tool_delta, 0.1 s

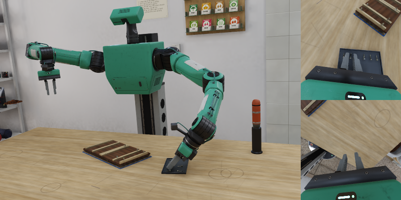R -553 255 1713, 1 100 0, -94 1 -33, 24. L 42 509 1203, -63 75 18, 28 0 96, 13. Base. Camera 528, -1 19 98, 100 8 0

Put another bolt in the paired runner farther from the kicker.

R500500500500500500500 L501500500500500500487 B500500500
